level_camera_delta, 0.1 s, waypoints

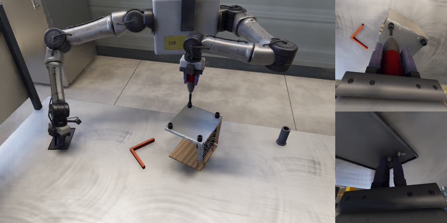R -534 939 893, -18 94 -29, 86 0 -51, 12. L 98 625 962, 0 100 0, 95 0 -30, 34. Base. Camera 960, 0 64 77, 100 1 0

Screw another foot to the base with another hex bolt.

R501502501499500499500 L500501502499498500466 B500500500
